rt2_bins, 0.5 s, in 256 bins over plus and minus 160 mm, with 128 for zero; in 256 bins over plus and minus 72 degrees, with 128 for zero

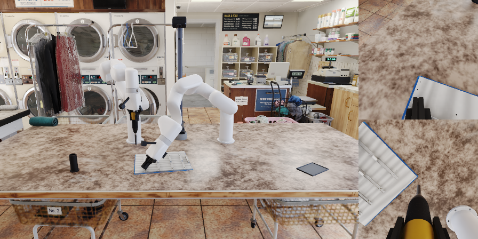R 295 -279 247, 0 2 -100, -57 -82 -1, 35. L 526 -186 42, 35 -61 -71, -87 -49 0, 0. Camera 1715 -6 627, -96 0 -27, 0 100 0

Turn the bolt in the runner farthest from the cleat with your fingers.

0 128 128 128 128 128 128 255 128 129 124 128 128 121 255
